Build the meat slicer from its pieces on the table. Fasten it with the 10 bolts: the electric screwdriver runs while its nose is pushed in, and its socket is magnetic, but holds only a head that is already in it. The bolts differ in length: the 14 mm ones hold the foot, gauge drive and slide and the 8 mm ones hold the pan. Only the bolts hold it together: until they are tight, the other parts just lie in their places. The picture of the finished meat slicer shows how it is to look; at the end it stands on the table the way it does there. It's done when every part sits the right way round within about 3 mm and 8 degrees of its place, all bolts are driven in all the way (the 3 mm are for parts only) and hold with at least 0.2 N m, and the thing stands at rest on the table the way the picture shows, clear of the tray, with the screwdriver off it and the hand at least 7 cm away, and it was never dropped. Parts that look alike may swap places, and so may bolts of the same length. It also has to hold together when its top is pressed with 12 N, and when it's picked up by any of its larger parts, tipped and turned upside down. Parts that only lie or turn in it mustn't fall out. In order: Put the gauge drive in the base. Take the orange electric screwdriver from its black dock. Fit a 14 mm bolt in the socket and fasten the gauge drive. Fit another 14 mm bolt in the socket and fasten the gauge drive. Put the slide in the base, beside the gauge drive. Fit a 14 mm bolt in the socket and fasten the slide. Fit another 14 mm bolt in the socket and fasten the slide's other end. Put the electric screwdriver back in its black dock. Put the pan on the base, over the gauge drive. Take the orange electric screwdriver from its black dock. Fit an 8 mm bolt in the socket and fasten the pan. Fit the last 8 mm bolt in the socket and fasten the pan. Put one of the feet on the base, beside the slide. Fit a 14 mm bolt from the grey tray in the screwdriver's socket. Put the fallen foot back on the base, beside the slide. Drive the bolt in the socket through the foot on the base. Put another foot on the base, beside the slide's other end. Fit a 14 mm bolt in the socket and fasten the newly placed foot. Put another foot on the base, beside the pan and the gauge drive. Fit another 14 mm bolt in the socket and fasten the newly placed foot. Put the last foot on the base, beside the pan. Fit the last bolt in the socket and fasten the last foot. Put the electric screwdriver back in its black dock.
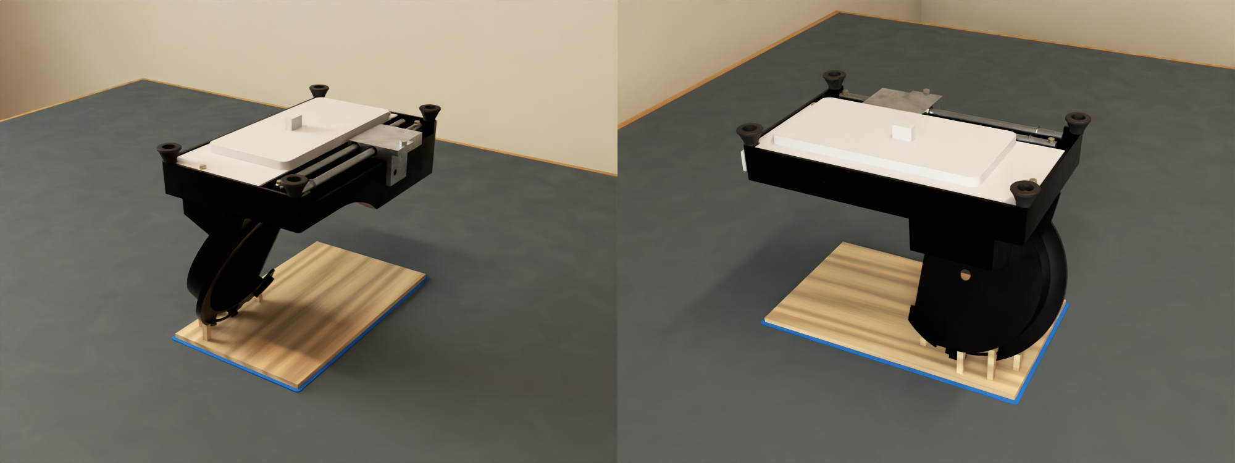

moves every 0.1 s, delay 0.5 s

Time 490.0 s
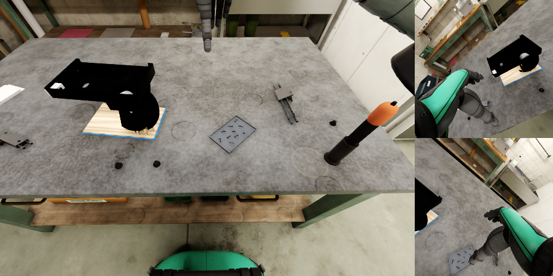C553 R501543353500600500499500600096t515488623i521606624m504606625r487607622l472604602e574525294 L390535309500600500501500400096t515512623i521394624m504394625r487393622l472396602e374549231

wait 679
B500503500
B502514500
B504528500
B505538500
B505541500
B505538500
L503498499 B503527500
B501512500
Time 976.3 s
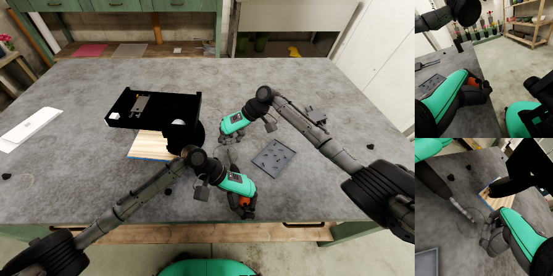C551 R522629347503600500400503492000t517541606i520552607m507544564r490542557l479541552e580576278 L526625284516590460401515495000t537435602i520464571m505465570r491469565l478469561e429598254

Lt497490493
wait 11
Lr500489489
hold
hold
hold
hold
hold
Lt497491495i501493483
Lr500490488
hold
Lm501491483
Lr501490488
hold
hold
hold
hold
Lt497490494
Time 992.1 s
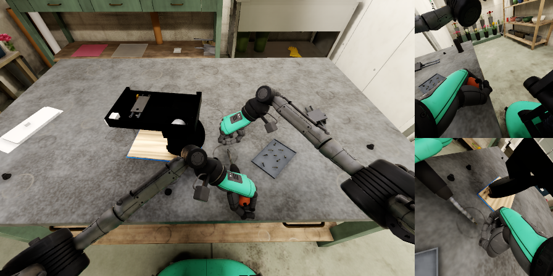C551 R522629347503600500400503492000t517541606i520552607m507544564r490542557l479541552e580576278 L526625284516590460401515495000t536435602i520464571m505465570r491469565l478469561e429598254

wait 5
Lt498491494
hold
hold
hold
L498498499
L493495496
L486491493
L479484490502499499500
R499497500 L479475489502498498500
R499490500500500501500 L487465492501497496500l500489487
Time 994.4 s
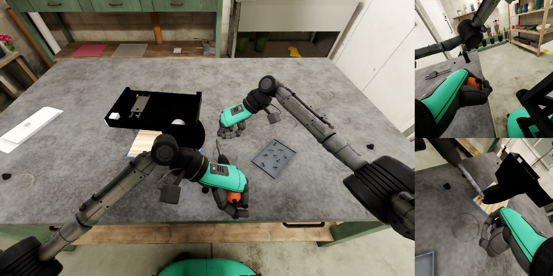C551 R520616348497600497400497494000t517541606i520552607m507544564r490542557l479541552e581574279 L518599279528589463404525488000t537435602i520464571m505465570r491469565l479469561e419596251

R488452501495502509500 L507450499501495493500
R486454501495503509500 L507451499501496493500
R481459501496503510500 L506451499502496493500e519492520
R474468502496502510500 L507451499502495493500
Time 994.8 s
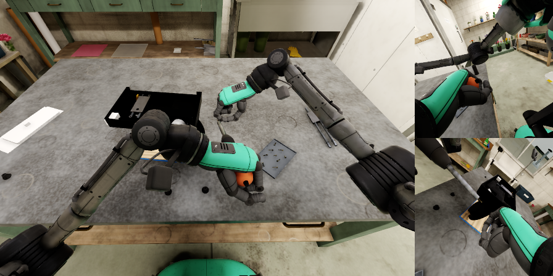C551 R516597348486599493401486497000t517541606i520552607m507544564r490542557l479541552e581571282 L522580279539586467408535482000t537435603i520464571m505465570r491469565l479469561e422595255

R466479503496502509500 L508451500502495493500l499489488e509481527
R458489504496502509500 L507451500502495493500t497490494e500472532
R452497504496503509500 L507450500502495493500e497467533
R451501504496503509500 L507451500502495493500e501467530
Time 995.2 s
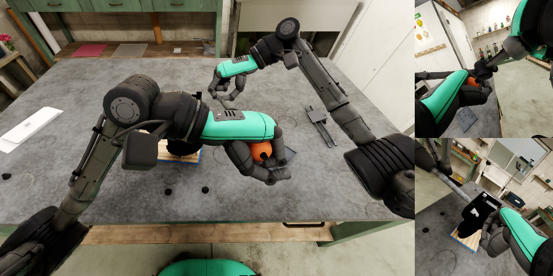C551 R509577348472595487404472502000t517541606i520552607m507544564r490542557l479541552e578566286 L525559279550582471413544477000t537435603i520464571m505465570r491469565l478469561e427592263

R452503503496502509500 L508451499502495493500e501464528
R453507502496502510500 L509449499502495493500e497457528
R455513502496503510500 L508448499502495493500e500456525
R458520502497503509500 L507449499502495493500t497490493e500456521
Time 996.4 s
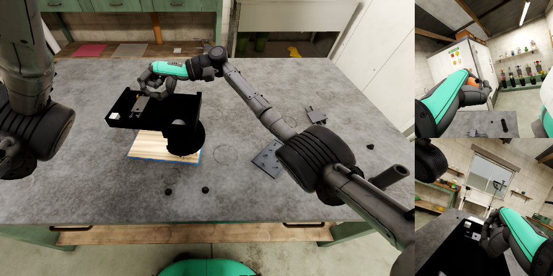C551 R457579352437574476422440518000t517541606i520552607m507544564r490542557l479541552e546565290 L537491279579561490440571462000t537435602i520464571m505465570r491469565l478469561e433545295

L460501529487486488500
L460502528486486489500l499489488
L460503527486486489500t497491494
L460503527487486489500
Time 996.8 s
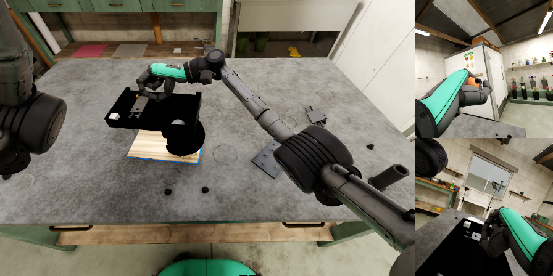C551 R457579352437574476422440518000t517541606i520552607m507544564r490542557l479541552e546566290 L530483286587549495456573448000t537435602i520464571m505465570r491469565l478469561e430545295

L461503528487486488500l499489488
L461503529487487488500
L461503529486487489500l500489488
L462502529486486489500
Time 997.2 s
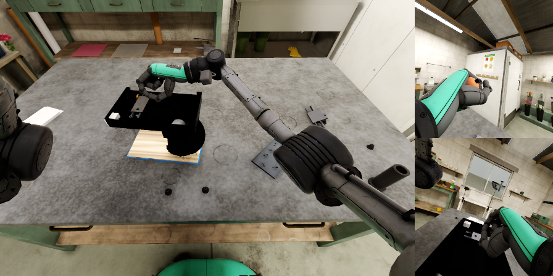C551 R457579352437574476422440518000t517541606i520552607m507544564r490542557l479541552e546566289 L513483299595531505482566427000t537435602i520464571m505465570r491469565l478469561e421557289

L463502528486486489500t497491495
L462502528486486489500i501493483
L463504528487486489500
L466509527489489490500e494506493
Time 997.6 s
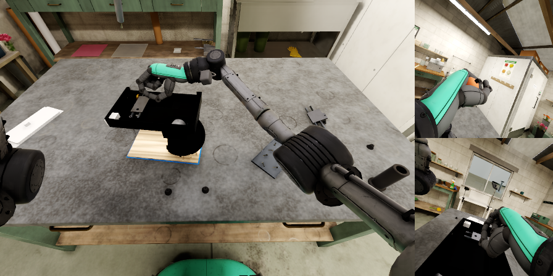C551 R457579352437574476422440518000t517541606i520552607m507544564r490542557l479541552e546566289 L495484312597515520510550414000t537435602i520464571m505465570r491469565l478469561e415566282

L470518526491492492500
L476529525495495494500l499489488
L482537525498498496500t497491494
L485541524499499497500
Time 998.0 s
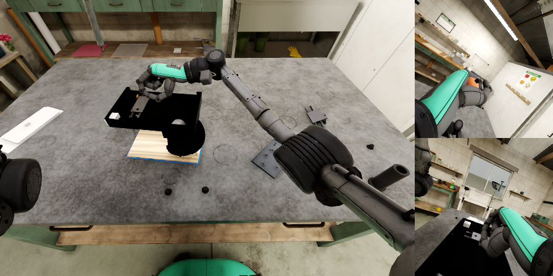C551 R457579352437574476422440518000t517541606i520552607m507544564r490542557l479541552e546566289 L479484325593504537535527410000t537435602i520464571m505465570r491469565l478469561e413569279

L486541523499500497500
L486541522499500497500
L487539519500500497500
L490535514500500498500
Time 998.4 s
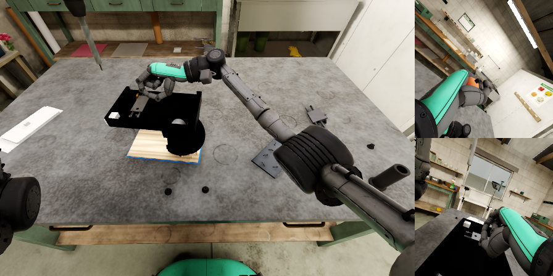C551 R457579352437574476422440518000t517541606i520552607m507544564r490542557l479541552e546566289 L467493337589497546546513412000t536435602i519464571m505465570r491469565l478469561e411576273

L495531510i502493483r500489489
L499526505499500500500
L500522501
L501518499
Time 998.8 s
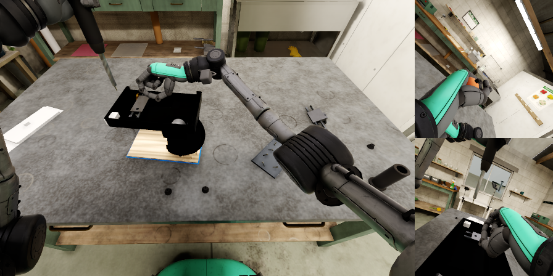C551 R457579352437574476422440518000t517541606i520552607m507544564r490542557l479541552e546566289 L460511347588493546547510412000t536435602i519464571m505465570r491469565l478469561e413588260

L501516499499500501500l499490488
L501512499t497492495
L501507499
L501503499
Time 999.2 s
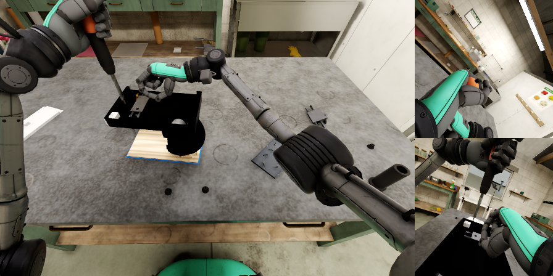C551 R457579352437574476422440518000t517541606i520552607m507544564r490542557l479541552e546566289 L458524351588491546547509412000t536435602i520464571m505465570r491469565l478469561e414593251

hold
Lm500491484
Lr501489489
hold
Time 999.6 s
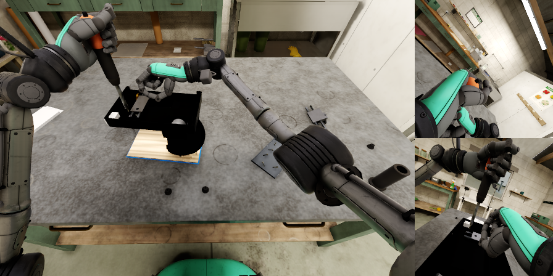C551 R457579352437574476422440518000t517541606i520552607m507544564r490542557l479541552e546566289 L458531351588492546547508412000t536435602i520464571m505465570r491469565l478469561e414595246

hold
hold
hold
hold
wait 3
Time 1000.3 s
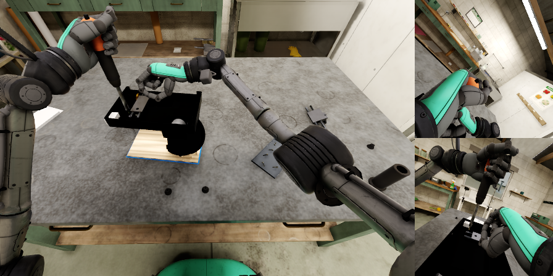C551 R457579352437574476422440518000t517541606i520552607m507544564r490542557l479541552e546566289 L459531351588492546547508412000t536435602i520464571m505465570r491469565l478469561e414596245

hold
Lt498492495
hold
hold
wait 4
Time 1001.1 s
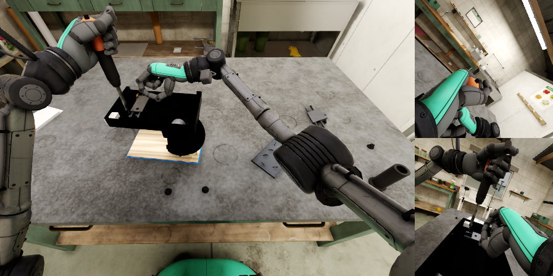C551 R457579352437574476422440518000t517541606i520552607m507544564r490542557l479541552e546566289 L459531351588492546547508412000t536435602i520464571m505465570r491469565l478469561e414596245

Ll500489487
hold
hold
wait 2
Lr500490488
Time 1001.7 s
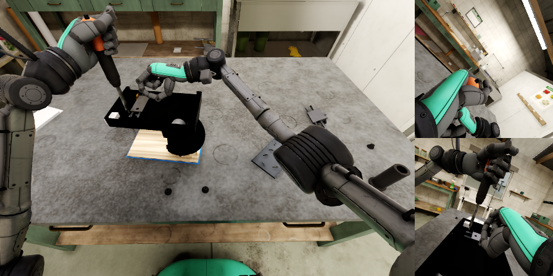C551 R457579352437574476422440518000t517541606i520552607m507544564r490542557l479541552e546566289 L459531351588492546547508412000t537435602i520464571m505465570r491469565l478469561e414596245

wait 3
Ll499489488
Lm501491484
hold
hold
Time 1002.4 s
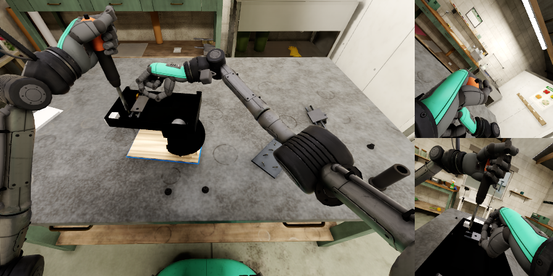C551 R457579352437574476422440518000t517541606i520552607m507544564r490542557l479541552e546566289 L459531351588492546547508412000t537435602i520464571m505465570r491469565l478469561e414596245

hold
Lt497492496
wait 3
Lr501489489
Lt497492494
Lm500491484
hold
Lt497492495
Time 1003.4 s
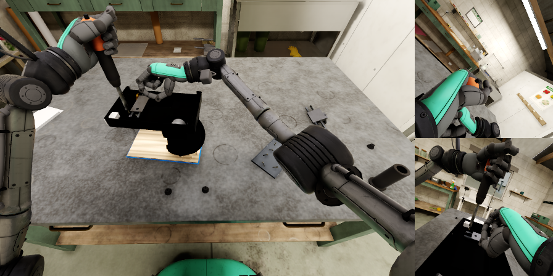C551 R457579352437574476422440518000t517541606i520552607m507544564r490542557l479541552e546566289 L459531351588492546547508412000t537435603i520464571m506465570r491469565l478469561e414596245

hold
hold
Li502493484
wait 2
Ll498490488
hold
Lr500489489
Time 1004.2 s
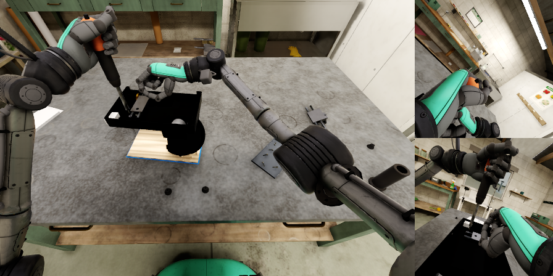C551 R457579352437574476422440518000t517541606i520552607m507544564r490542557l479541552e546566289 L459531351588492546547508412000t536435602i520464571m506465570r491469565l478469561e414596245

Ll499489488
Lt497493496
hold
Ll500489488
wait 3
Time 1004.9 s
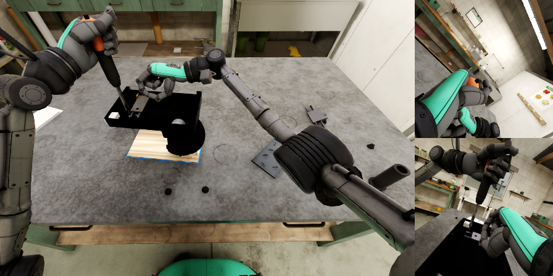C551 R457579352437574476422440518000t517541606i520552607m507544564r490542557l479541552e546566289 L459531351588492546547508412000t536435602i520464571m506465570r491469565l478469561e414596245

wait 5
Ll499490487
hold
hold
hold
Lt498493496
hold
hold
hold
hold
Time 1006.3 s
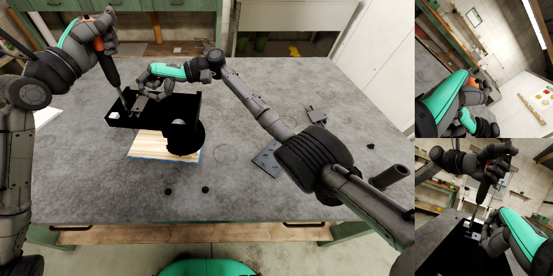C551 R457579352437574476422440518000t517541606i520552607m507544564r490542557l479541552e546566289 L459531351588492546547508412000t536435602i520464571m505465570r491469565l478469560e414596245

hold
hold
Lt497492495
Li502493483r500490488
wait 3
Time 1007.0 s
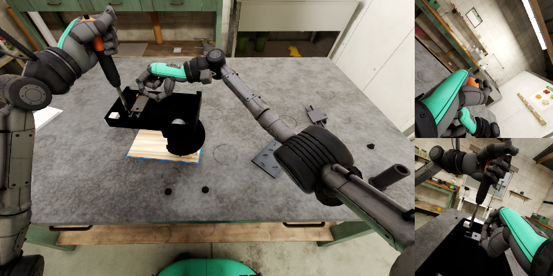C551 R457579352437574476422440518000t517541606i520552607m507544564r490542557l479541552e546566289 L459531351588492546547508412000t537435602i520464571m505465570r491469565l478469560e414596245

hold
Lr501489489l500489488
hold
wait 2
L500497499
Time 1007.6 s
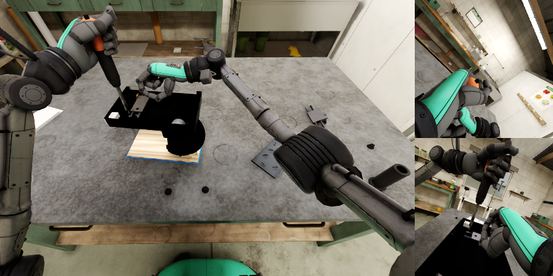C551 R457579352437574476422440518000t517541606i520552607m507544564r490542557l479541552e546566289 L459531351588492546547508412000t537435602i520464571m505465570r491469565l478469560e414596245

L500496500
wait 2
L500499499
hold
Lm500491483l499489488
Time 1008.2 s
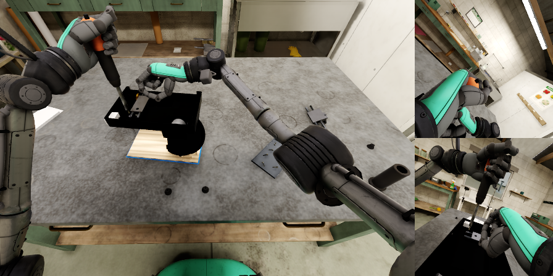C551 R457579352437574476422440518000t517541606i520552607m507544564r490542557l479541552e546566289 L459531351588492546547508412000t537435602i520464571m505465570r491469565l478469561e414596245

hold
hold
hold
hold
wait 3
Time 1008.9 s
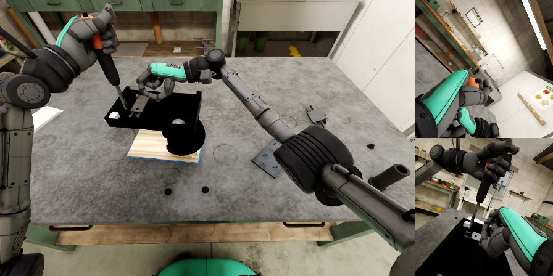C551 R457579352437574476422440518000t517541606i520552607m507544564r490542557l479541552e546566289 L458531351588492546547508412000t537435602i520464571m505465570r491469565l478469561e414595246

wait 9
Lm500491484
Ll499490488
hold
hold
hold
hold
hold
hold
Li502492484
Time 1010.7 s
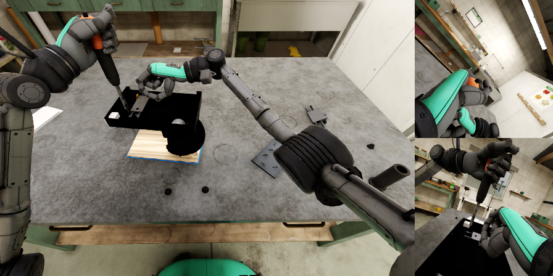C551 R457579352437574476422440518000t517541606i520552607m507544564r490542557l479541552e546566289 L458531351588492546547508412000t537435602i520464571m505465570r491469565l478469561e414595246

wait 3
L500500499
L501501498
L501502498
L501503498r500489489
L500503499
L500503499
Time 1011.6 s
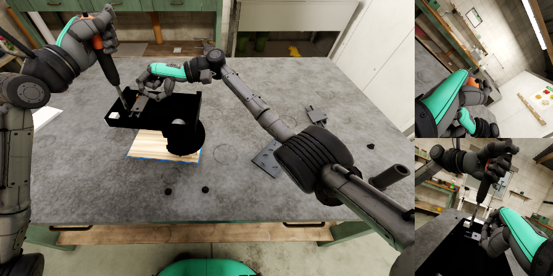C551 R457579352437574476422440518000t517541606i520552607m507544564r490542557l479541552e546566289 L458531351588492546547508412000t537435602i520464571m505465570r491469565l478469561e414595246

hold
hold
hold
hold
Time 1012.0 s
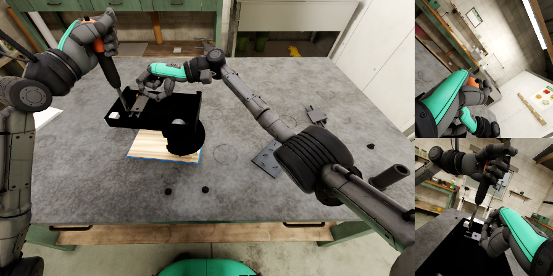C551 R457579352437574476422440518000t517541606i520552607m507544564r490542557l479541552e546566289 L459532350588492546547508412000t537435602i520464571m505465570r491469565l478469561e414596245

hold
hold
hold
hold
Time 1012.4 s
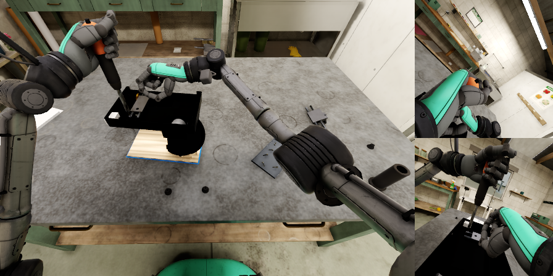C551 R457579352437574476422440518000t517541606i520552607m507544564r490542557l479541552e546566289 L459533350588492546547508412000t537435602i520464571m505465570r491469565l478469561e414596244

Ll500489487
Lm501491484
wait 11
Li501493483m500491484
hold
hold
hold
hold
hold
L501500500l499489488
hold
L500500499
L500500499i502493483
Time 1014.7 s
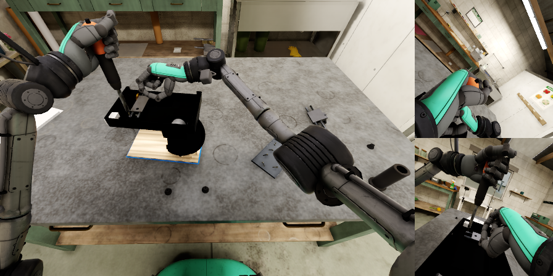C551 R457579352437574476422440518000t517541606i520552607m507544564r490542557l479541552e546566289 L459533350588492546547508412000t536435602i519464571m505465570r491469565l478469561e414596244

L500500499
hold
L500500500
hold
L500500499r501490488
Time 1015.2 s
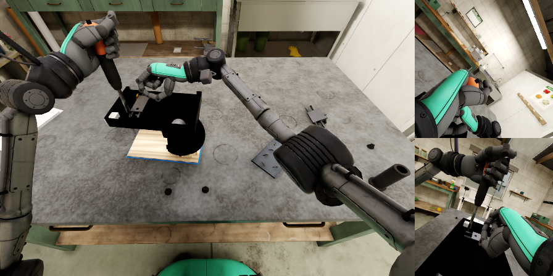C551 R457579352437574476422440518000t517541606i520552607m507544564r490542557l479541552e546566289 L459533350588492546547508412000t536435602i519464571m505465570r491469565l478469561e414596243

L500500499
hold
L501500500l499490488
hold
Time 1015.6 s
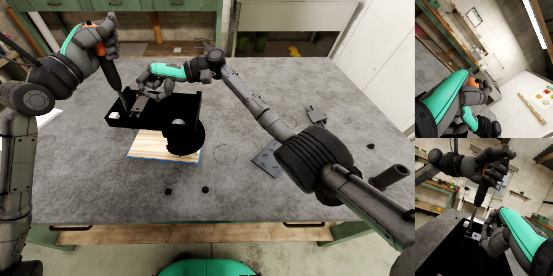C551 R457579352437574476422440518000t517541606i520552607m507544564r490542557l479541552e546566289 L459534350588492546547508412000t537435602i520464571m505465570r491469565l478469561e414596243

L500500499
L500500499
hold
L500500500
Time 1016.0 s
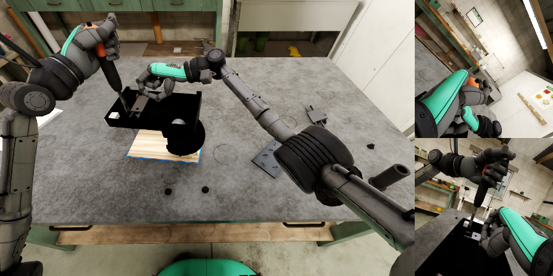C551 R457579352437574476422440518000t517541606i520552607m507544564r490542557l479541552e546566289 L459534350588492546547508412000t537435602i520464571m505465570r491469565l478469561e414596243

hold
L500500499r501489489
L500500499
hold
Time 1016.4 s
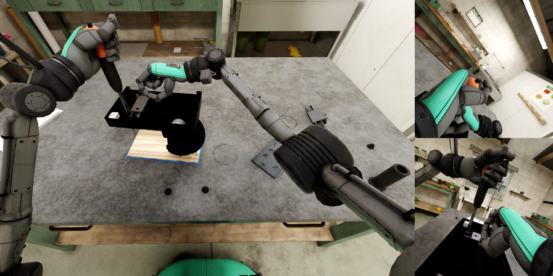C551 R457579352437574476422440518000t517541606i520552607m507544564r490542557l479541552e546566289 L459535350588492546547508412000t537435602i520464571m505465570r491469565l478469561e414597243

L501500500
L501501500
hold
hold
